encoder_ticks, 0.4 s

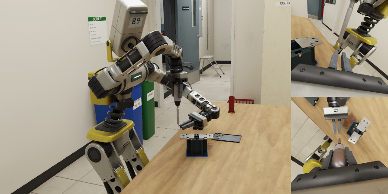R joints 127 -9 -101 96 -54 73 35, 275 120 280, 0 0 -100, 87 -49 0, 35. L joints 39 51 -65 86 -43 93 -105, 289 154 97, -62 -75 -21, -78 62 7, 12. Torso joints 399. Base. Camera 789 -1313 667, -42 87 -25, 90 42 -6
3490,1951,903,3145,1435,2874,2443,35,2488,2628,1313,3027,1557,3102,852,12,399,0,0,2048

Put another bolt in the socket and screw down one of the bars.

3446,2021,853,3043,1418,2931,2283,22,2572,2661,1268,3038,1487,3078,1130,8,399,0,0,2048
